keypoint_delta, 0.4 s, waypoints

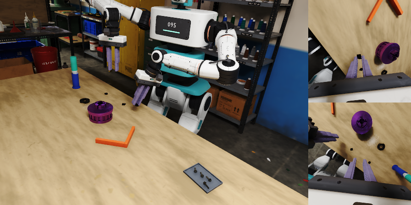R -186 383 1113, 1 100 -1, -96 1 29, 26. L -56 511 993, -38 92 2, -81 -32 -49, 16. Base. Camera 1337, 3 46 89, 100 -6 0

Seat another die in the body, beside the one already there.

R525492461497499527506499476 L528497480452463526436471509 B500500500
